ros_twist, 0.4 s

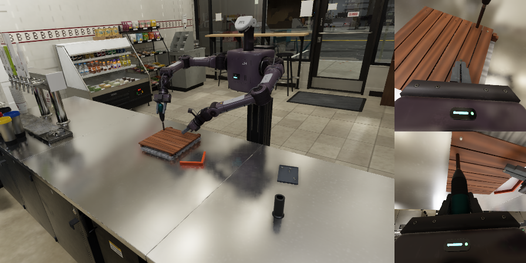R 615 -302 185, 49 30 -82, -51 86 1, 36. L 563 -134 68, 39 -67 -63, -86 -51 1, 2. Base. Camera 1479 1051 751, -60 -68 -42, -73 68 -6

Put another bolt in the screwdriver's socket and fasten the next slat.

right_twist: {linear: {x: 0.000, y: 0.000, z: 0.000}, angular: {x: 0.00, y: 0.00, z: 0.00}}
right_gripper: {position: 0.026}
left_twist: {linear: {x: 0.005, y: -0.015, z: -0.028}, angular: {x: -0.01, y: -0.03, z: -0.01}}
left_gripper: {position: 0.000}
cmd_vel: {linear: {x: 0.000, y: 0.000}, angular: {z: 0.000}}
